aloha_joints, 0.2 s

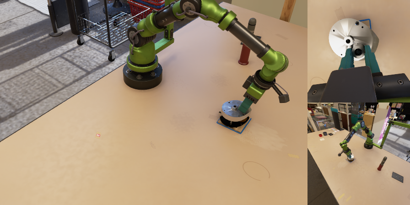R joints 5 45 14 75 -37 91 159, 461 33 80, -26 -3 -96, -9 100 0, 27. Camera 749 -820 841, -48 57 -66, 77 64 0
[0.081, 0.785, 0.252, 1.314, -0.643, 1.591, 2.768, 0.28]

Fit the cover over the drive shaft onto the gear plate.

[0.083, 0.785, 0.251, 1.314, -0.644, 1.593, 2.765, 0.00]
